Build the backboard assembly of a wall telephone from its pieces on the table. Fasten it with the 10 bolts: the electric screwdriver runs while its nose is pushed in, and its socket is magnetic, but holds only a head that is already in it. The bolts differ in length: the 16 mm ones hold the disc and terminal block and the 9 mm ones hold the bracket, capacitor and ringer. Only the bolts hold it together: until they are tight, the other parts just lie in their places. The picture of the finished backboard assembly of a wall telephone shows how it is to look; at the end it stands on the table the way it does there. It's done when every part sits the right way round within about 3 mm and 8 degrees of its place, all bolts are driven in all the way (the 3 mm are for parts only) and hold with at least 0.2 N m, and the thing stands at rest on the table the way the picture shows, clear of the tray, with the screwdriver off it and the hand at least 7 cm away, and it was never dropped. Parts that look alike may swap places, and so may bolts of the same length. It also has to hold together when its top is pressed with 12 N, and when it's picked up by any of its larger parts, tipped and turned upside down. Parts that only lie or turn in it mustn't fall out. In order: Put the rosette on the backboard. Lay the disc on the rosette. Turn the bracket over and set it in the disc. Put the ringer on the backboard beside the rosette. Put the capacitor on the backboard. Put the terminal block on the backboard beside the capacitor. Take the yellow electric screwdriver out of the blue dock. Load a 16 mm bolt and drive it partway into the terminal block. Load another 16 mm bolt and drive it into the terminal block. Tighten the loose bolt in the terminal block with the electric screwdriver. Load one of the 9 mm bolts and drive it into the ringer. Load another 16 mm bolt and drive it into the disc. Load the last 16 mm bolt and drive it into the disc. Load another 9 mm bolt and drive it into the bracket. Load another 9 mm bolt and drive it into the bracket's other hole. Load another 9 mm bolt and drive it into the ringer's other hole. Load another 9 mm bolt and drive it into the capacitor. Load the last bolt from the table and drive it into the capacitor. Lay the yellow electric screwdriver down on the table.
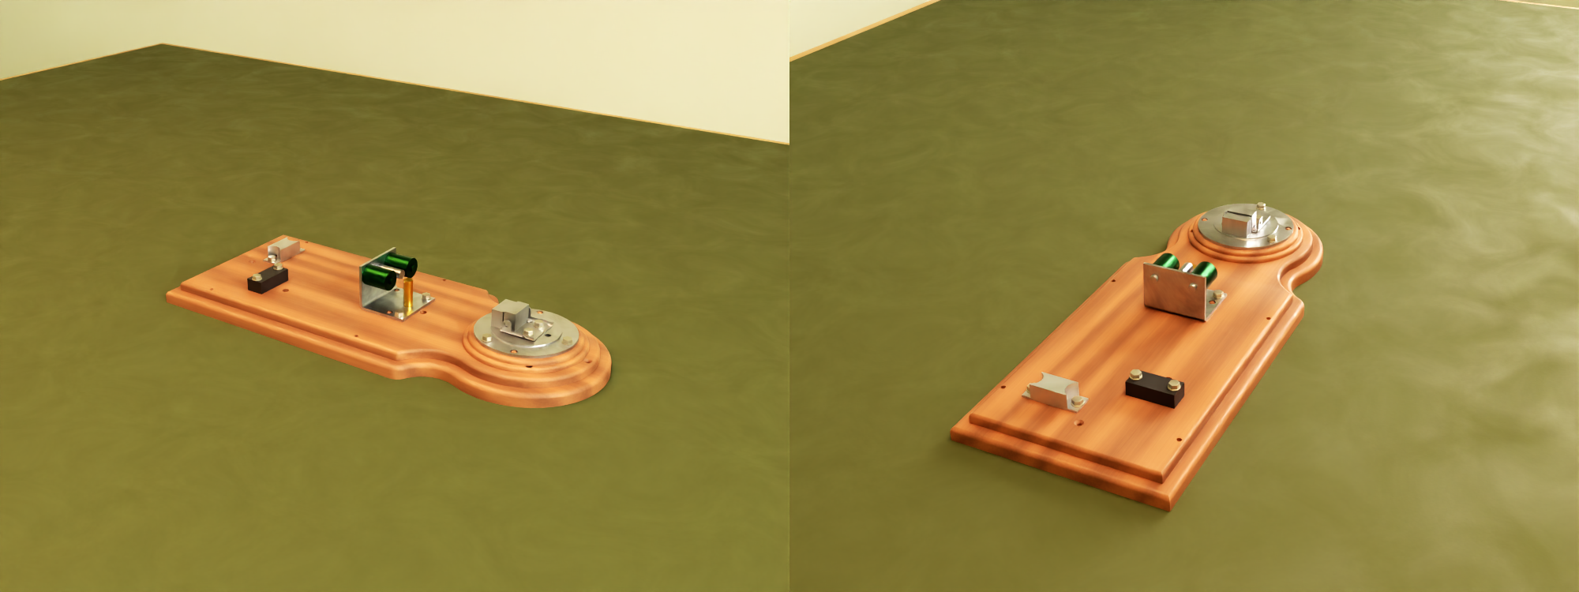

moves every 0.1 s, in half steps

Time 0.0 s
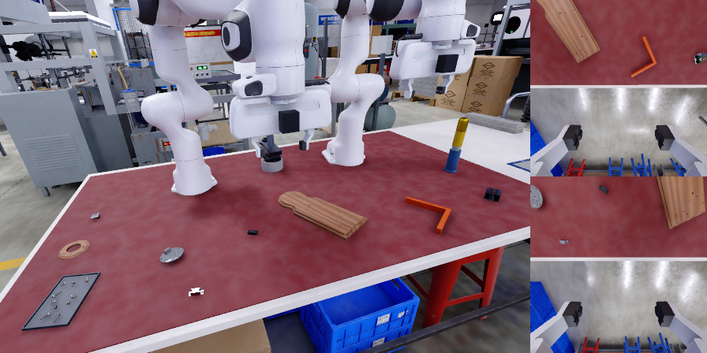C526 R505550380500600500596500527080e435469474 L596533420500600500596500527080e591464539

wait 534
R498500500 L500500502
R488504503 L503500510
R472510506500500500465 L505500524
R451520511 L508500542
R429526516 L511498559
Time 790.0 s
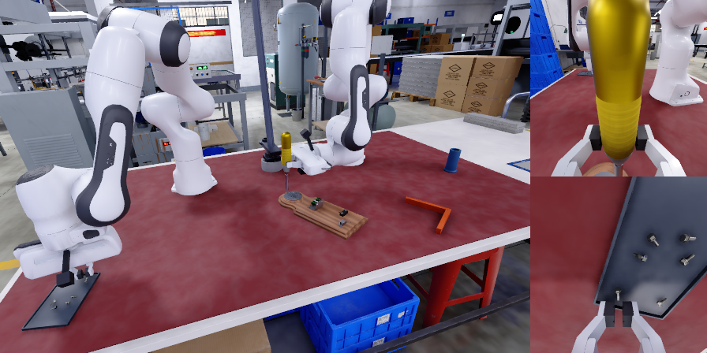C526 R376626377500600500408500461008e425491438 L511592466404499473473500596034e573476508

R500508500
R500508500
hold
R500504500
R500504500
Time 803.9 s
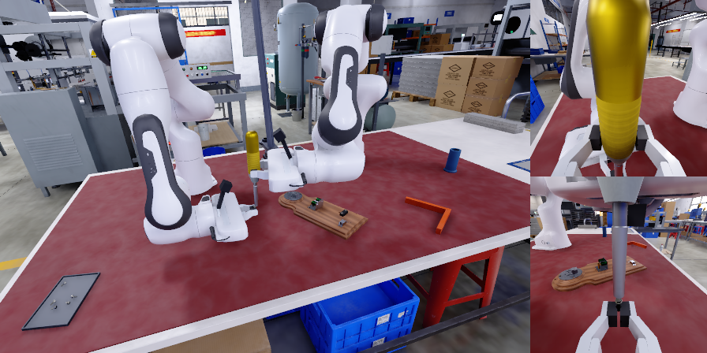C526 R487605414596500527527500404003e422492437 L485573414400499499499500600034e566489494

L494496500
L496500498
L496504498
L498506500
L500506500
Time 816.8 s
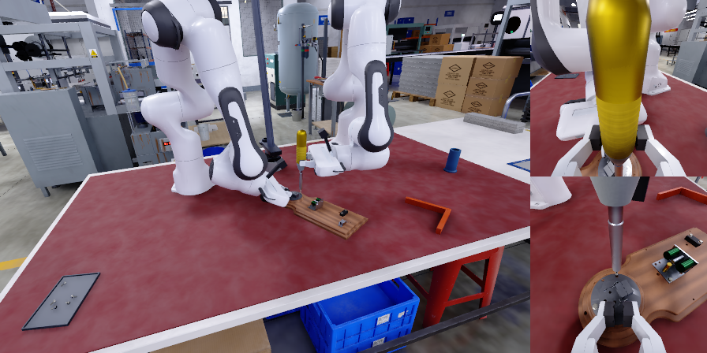C526 R514619459585547524527500404009e446481457 L523589463400499499499500600034e580477504

hold
hold
hold
hold
hold
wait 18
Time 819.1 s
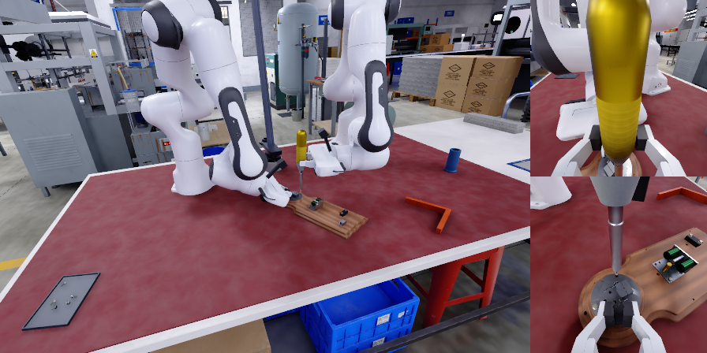C526 R514619459585547524527500404009e446481457 L523589463400499499499500600034e580477504

hold
hold
hold
hold
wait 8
L498500500
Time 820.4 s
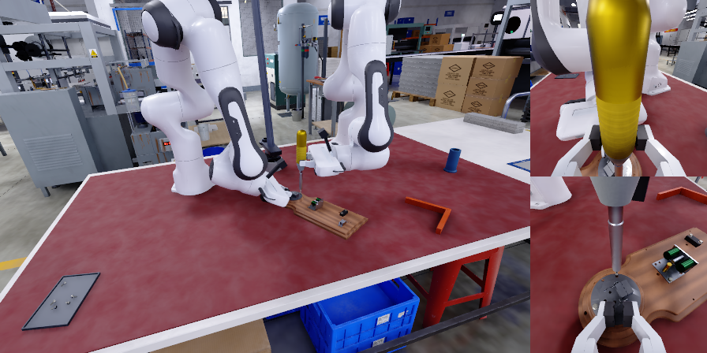C526 R514619459585547524527500404009e446481457 L523589463400499499499500600034e580477504

hold
L498502500
L500502500
L500504500
L500504500
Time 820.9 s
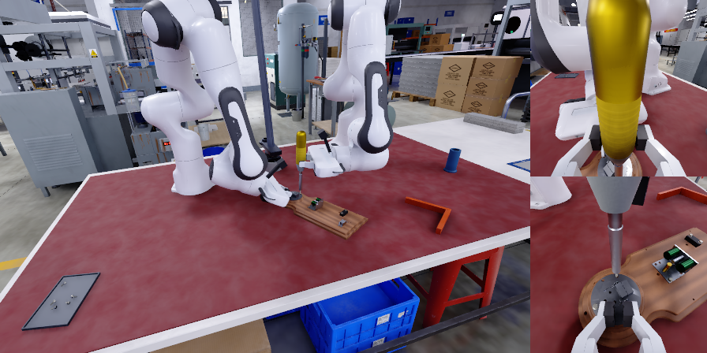C526 R514619459585547524527500404009e446481457 L523590463400499499499500600034e579478503

hold
L500502500
L500502500
L500502500
L500502500
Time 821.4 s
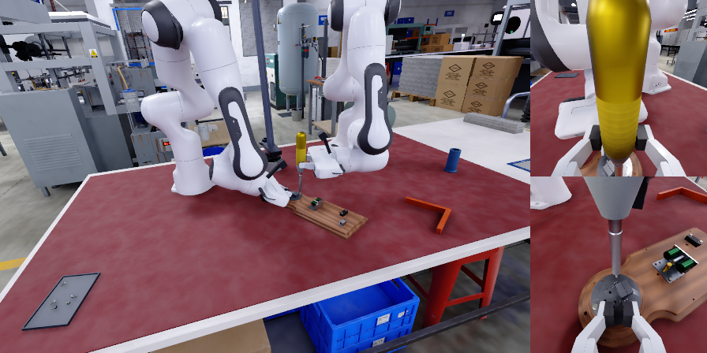C526 R514619459585547524527500404009e446481457 L523591463400499499499500600034e579479502

hold
hold
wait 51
L500500500
L500502500
hold
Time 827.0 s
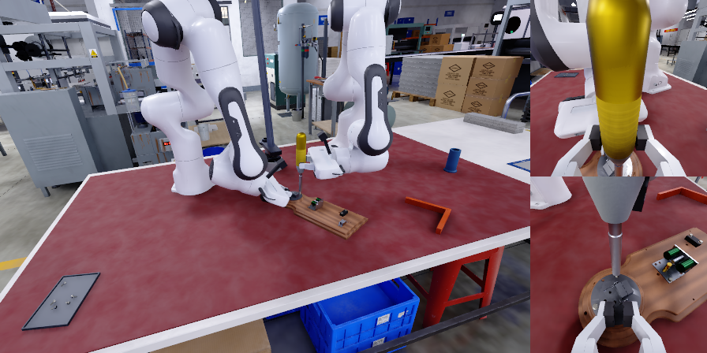C526 R514619459585547524527500404009e446481457 L523592463400499499499500600034e579479502

L500502498
L500504498
L500504500
L500502502
L500502500
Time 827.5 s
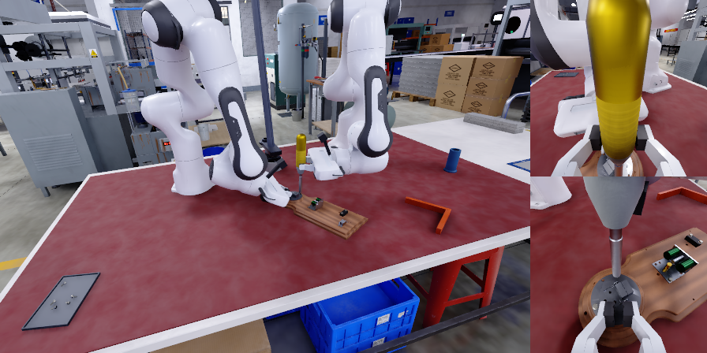C526 R514619459585547524527500404009e446481457 L523593463400498499499500600034e579480501

L500502500
L502502500
hold
L500504500
L500504500500500498500
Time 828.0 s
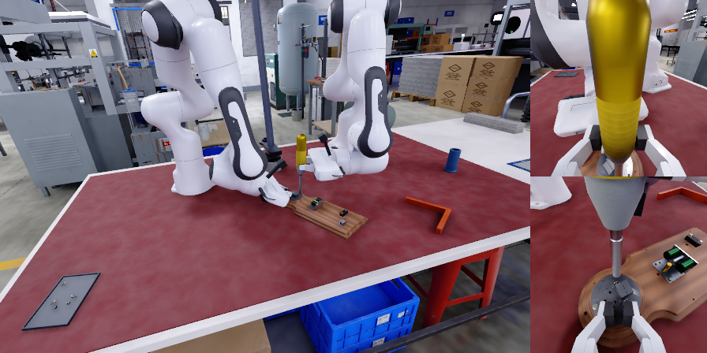C526 R514619459585547524527500404009e446481457 L523593463400498499499499600034e579480500

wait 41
L500504500
hold
L500504500
hold
L500504500
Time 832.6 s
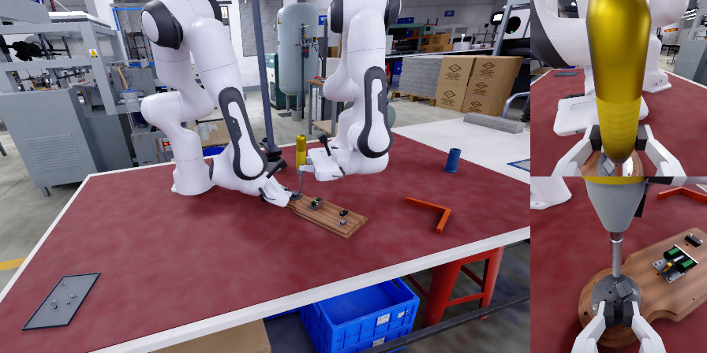C526 R514619459585547524527500404009e446481457 L523593463400499499499499600034e579480500

L500506502
hold
L500506500
hold
hold
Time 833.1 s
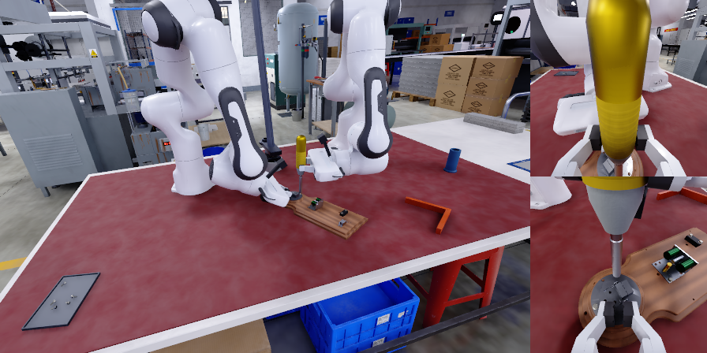C526 R514619459585547524527500404009e446481457 L523594463400499499499499600034e578480500

hold
hold
hold
hold
hold
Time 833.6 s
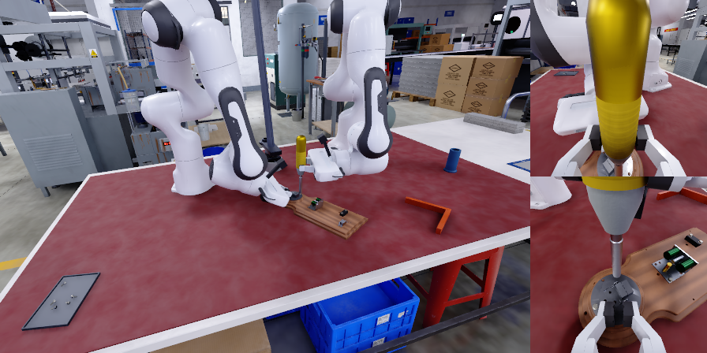C526 R514619459585547524527500404009e446481457 L523594463400499499499499600034e578480500

hold
hold
hold
hold
hold
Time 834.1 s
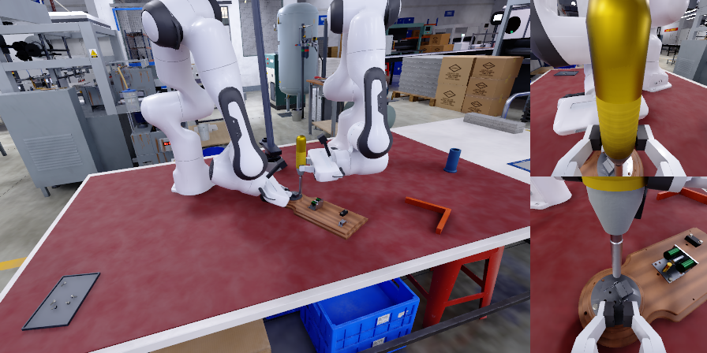C526 R514619459585547524527500404009e446481457 L523594463400499499499499600034e578480500

hold
hold
hold
hold
hold
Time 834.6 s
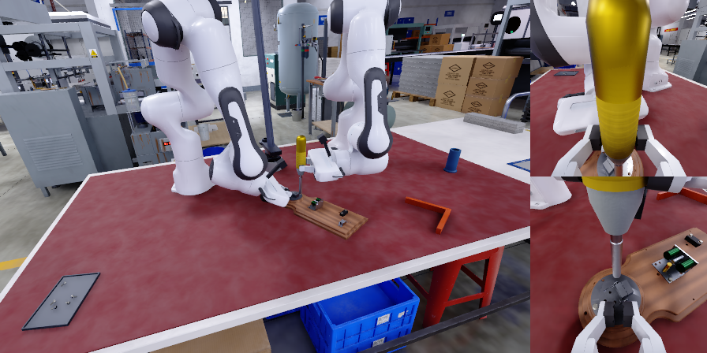C526 R514619459585547524527500404009e446481457 L523594463400499499499499600034e578480500

hold
hold
hold
hold
hold
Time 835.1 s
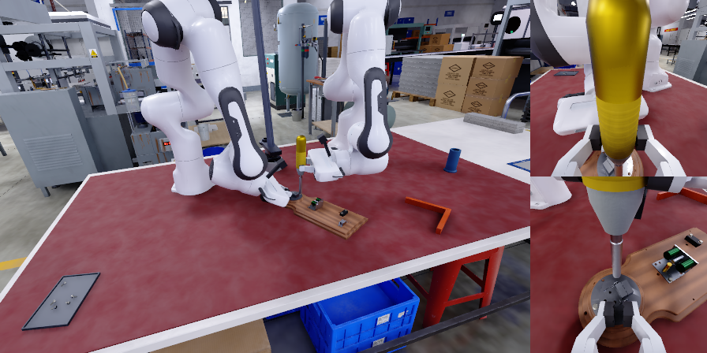C526 R514619459585547524527500404009e446481457 L523594463400499499499499600034e578480500

hold
hold
hold
hold
hold
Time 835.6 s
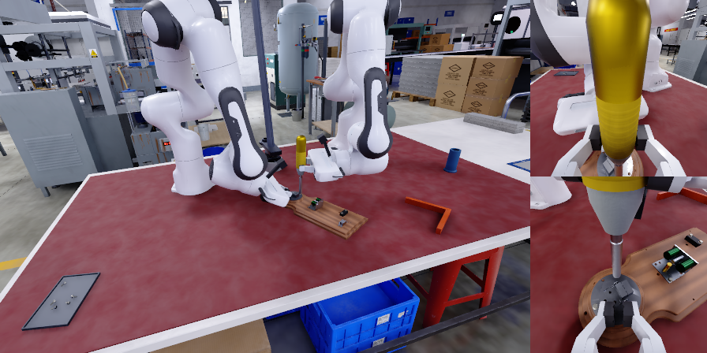C526 R514619459585547524527500404009e446481457 L523594463400499499499499600034e578480500

hold
hold
hold
hold
hold
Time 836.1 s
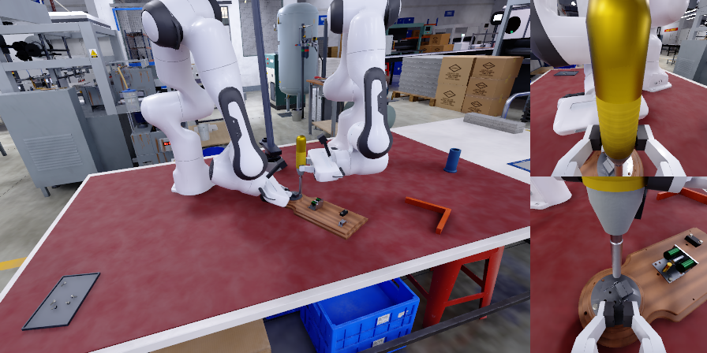C526 R514619459585547524527500404009e446481457 L523594463400499499499499600034e578480500

hold
hold
hold
hold
hold
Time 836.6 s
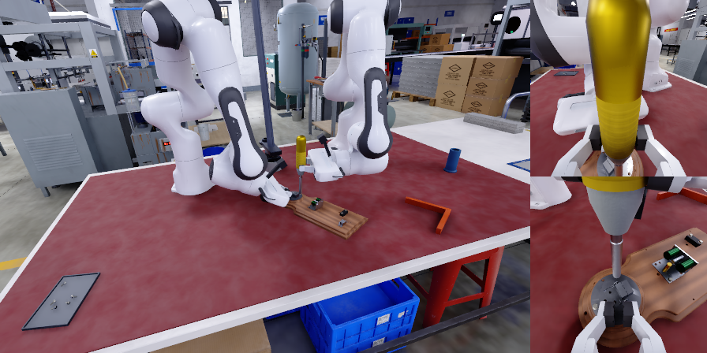C526 R514619459585547524527500404009e446481457 L523594463400499499499499600034e578480500

hold
hold
hold
hold
hold
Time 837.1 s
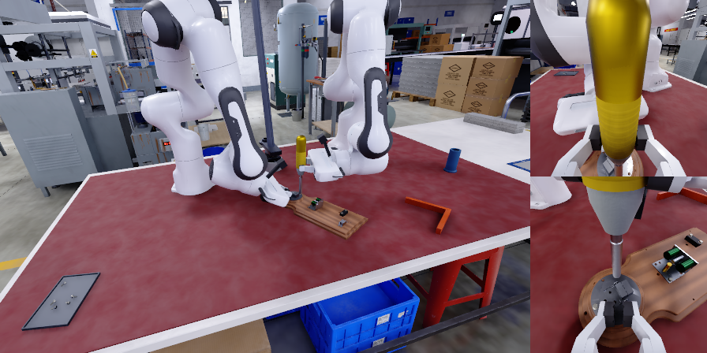C526 R514619459585547524527500404009e446481457 L523594463400499499499499600034e578480500

hold
hold
hold
hold
hold
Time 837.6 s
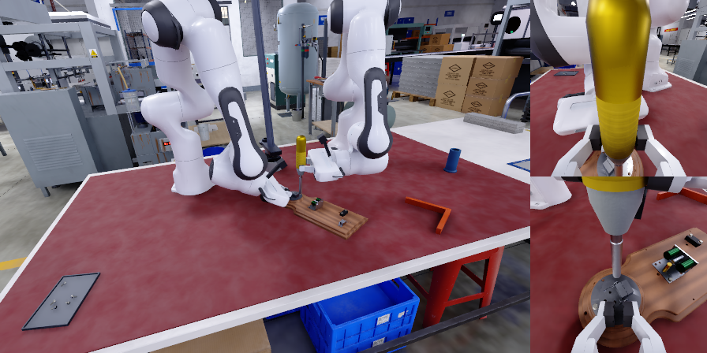C526 R514619459585547524527500404009e446481457 L523594463400499499499499600034e578480500

hold
hold
hold
hold
hold
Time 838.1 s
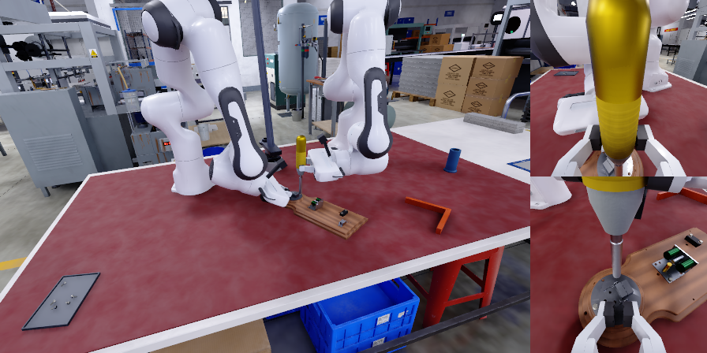C526 R514619459585547524527500404009e446481457 L523594463400499499499499600034e578480500

hold
R500500498
R504500494500500502500
R509502487
R517502477498500506500 L502504502
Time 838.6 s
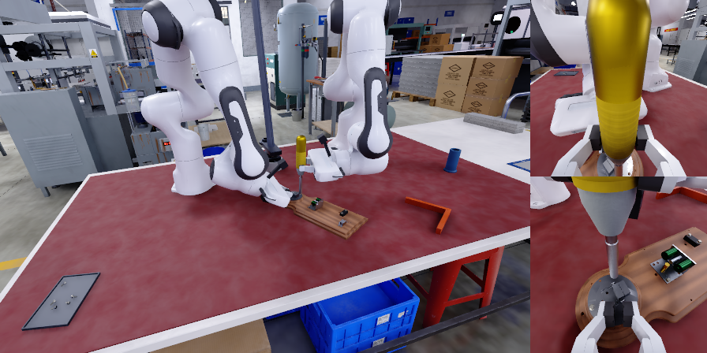C526 R515619458584548524527500404009e447481457 L523594463400499499499499600034e578480500

R522502467497500510500
R528502456497500510500
R529506452497502512500 L500504500
R524508459497502510500
R516508473496500506500
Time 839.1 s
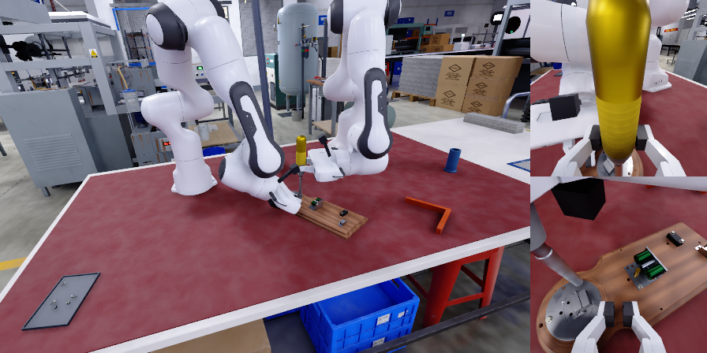C526 R522620447580556523527500404009e449483456 L523594463400499499499500600034e578481500

R507510486498500504500
R506508494 L500504500
hold
R500504500
hold
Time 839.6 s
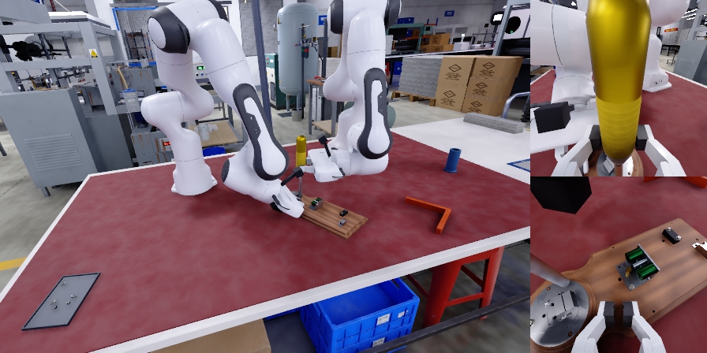C526 R523622445579557522527500404009e450485454 L523594463400499499499499600034e578481500

R500504500 L500504500
L500506500
R500502502
R502502500
hold
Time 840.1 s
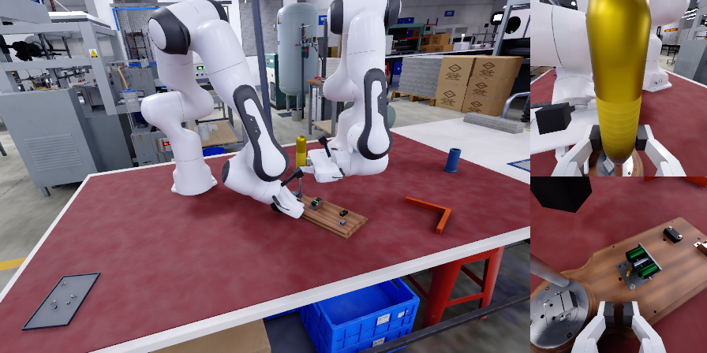C526 R523623445579557522527500404009e451485454 L523595463400499499499499600034e578481499

R500502500 L500504502
hold
R500502500
R500502500
R500502500 L500504500
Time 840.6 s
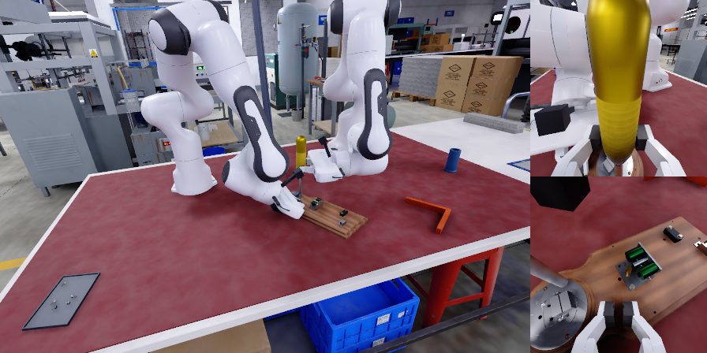C526 R523623445579557522527500404009e451486454 L523595463400499499499500600034e578481499

R500504500
hold
L500506500
hold
hold
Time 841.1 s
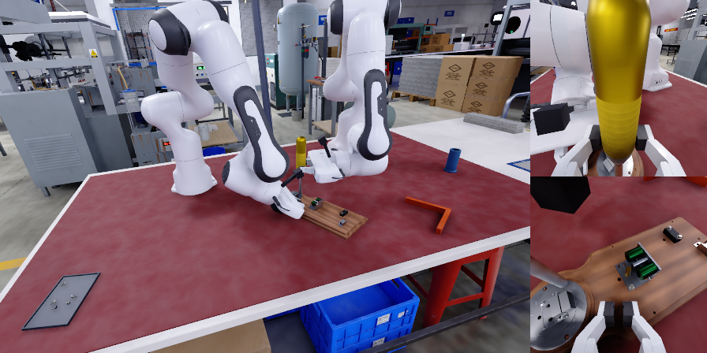C526 R523623445579557522527500404009e451486454 L523595463400499499499499600034e578481499

hold
hold
hold
hold
hold
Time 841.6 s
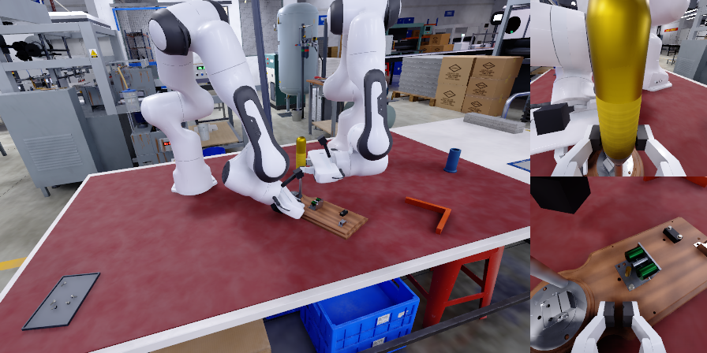C526 R523623445579557522527500404009e451486454 L523595463400499499499499600034e578481499

L500504500
hold
hold
hold
hold
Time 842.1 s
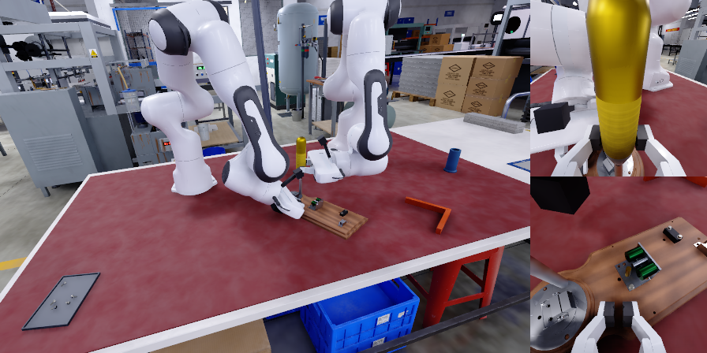C526 R523623445579557522527500404009e451486454 L523595463400499498498499600034e578481499

L500504500
hold
hold
hold
hold
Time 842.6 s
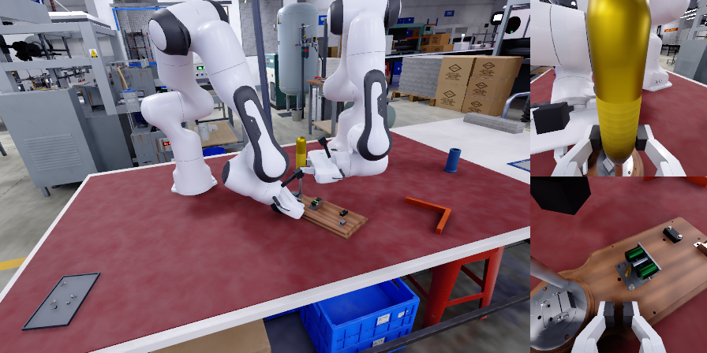C526 R523623445579557522527500404009e451486454 L523595463400499499499499600034e578481499

hold
hold
hold
hold
hold
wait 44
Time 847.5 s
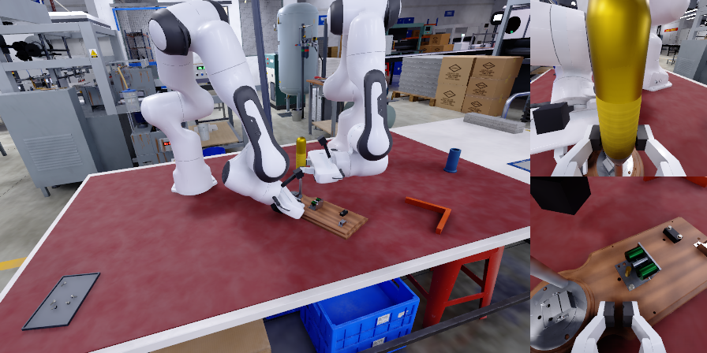C526 R523623445579557522527500404009e451486454 L523595463400499499499499600034e578481499

hold
hold
hold
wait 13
L500502500
L502498500
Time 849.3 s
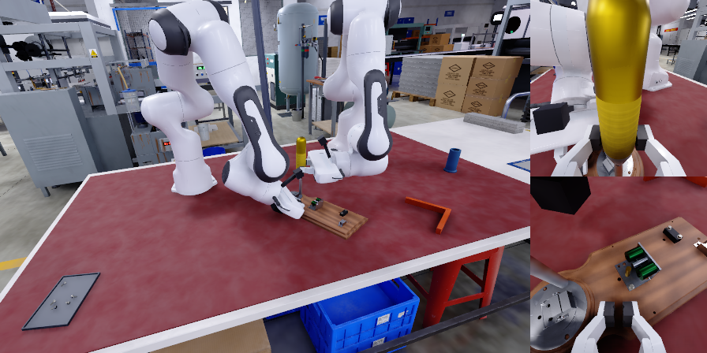C526 R523623445579557522527500404009e451486454 L523595463400499499499499600034e578481499

L502494500
L500492500
L500486500
L502482500
R494498500 L502486500
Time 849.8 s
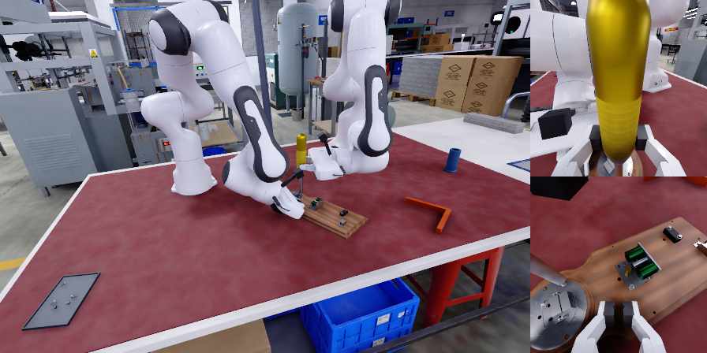C526 R523623445579557522527500404009e451486454 L523592463400499499499500600034e579479501

R488492497498500502500 L500490500
R475482489494496500500
R459474480488490501500
R438474470476484503500
R424476460466476504500 L500498500
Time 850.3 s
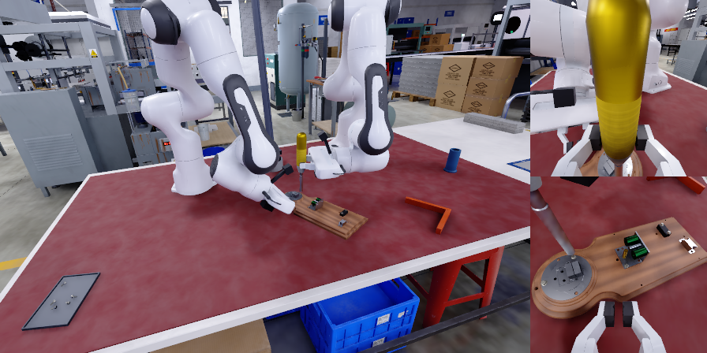C526 R512618440576561521536488407009e446480458 L523592463400499499499500600034e579479502

R415480455460470506500
R415484449460466506500
R413486447458464506500
R409488443458462506500
R409490443458460508500
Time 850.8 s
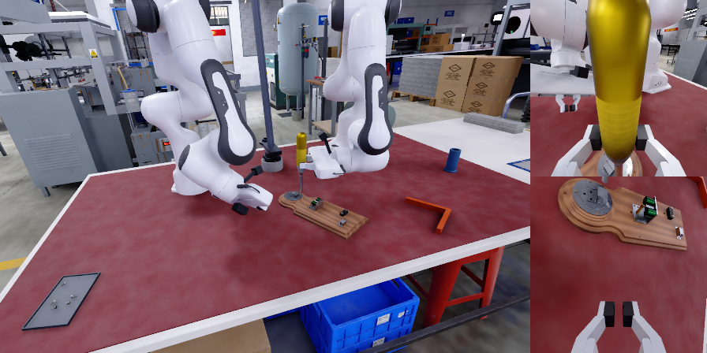C526 R491614428567571519561461431009e437474464 L523592463400499499499500600034e579479502

R407492443458458508500
R409494447462458508500
R413492449464460508500
R413494449467460510500
R407498447467456510500
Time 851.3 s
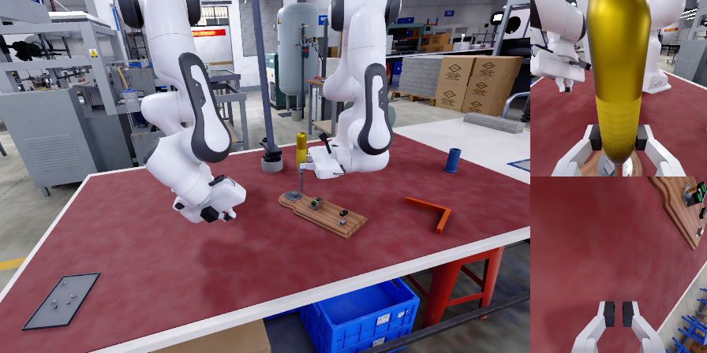C526 R468612414555582516583449476009e429471466 L523592463400499499499500600034e579479502

R407500447467456510500
R411500449471456510500
R413502447473456512500
R409506445473454512500
R409508447473450512500
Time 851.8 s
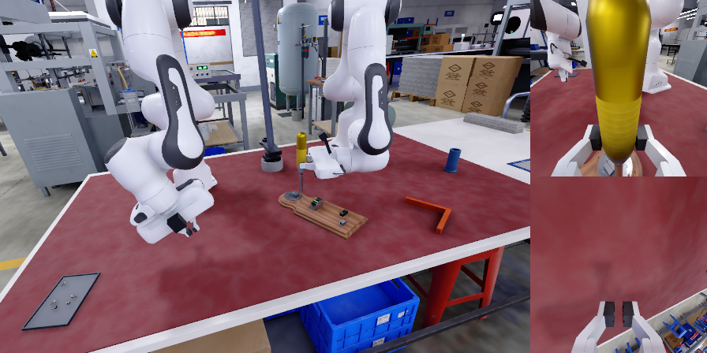C526 R441612398540591512585459532009e424472463 L523592463400499499499500600034e579479502

R405510449473450514500
R409512449477450513500
R413512449479452513500
R415512447481452513500
R413514445481450513500
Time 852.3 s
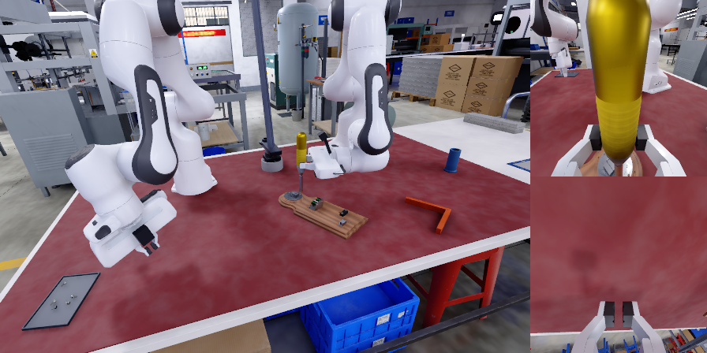C526 R417615385524597508563478575009e419476455 L523592463400499499499500600034e579479502

R409516445483448515500
R409518445485446515500
R411520447487448515500
R409520451487452515500
R415518453489452515500e484530467
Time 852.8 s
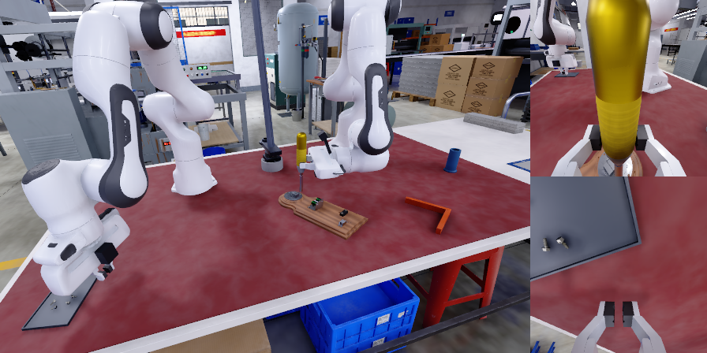C526 R395620372510599504525494597009e413484445 L523592463400499499499500600034e579479502

R421516454491454515500
R440514463493464512500
R457512476494476508500
R481510487496488504500
R492506494498496502500
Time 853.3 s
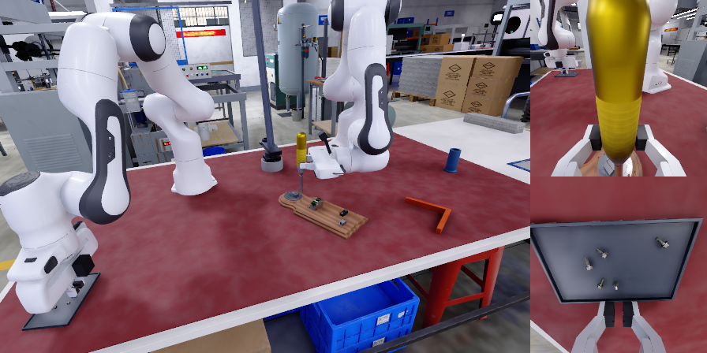C526 R380624364501600500496500600009e410490439 L523592463400499499499500600034e579479502

hold
R500502500
hold
hold
hold
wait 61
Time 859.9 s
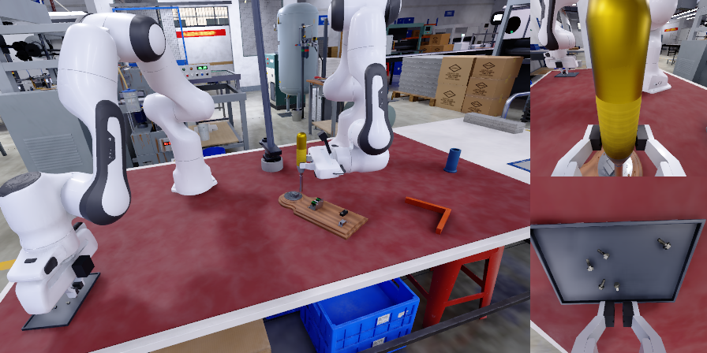C526 R380624364500600500496500600009e410490439 L523592463400499499499500600034e579479502

R498502498500494500500
R498506498500490500500
R498510498500486500500
R498512498500486500500
R498512500500490500500
